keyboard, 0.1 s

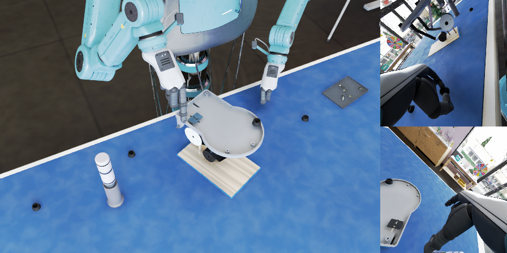R -39 657 604, 0 100 0, 44 0 -90, 72, tips 15 -12 123, 15 105 124, 6 44 74. L 262 966 903, 0 100 0, 25 0 97, 9, tips 18 -30 107, 18 -63 108, 6 -45 63. Base. Camera 980, 0 78 63, 100 0 0

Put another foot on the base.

R> x1 L> a5 r15 s4 e1 x9
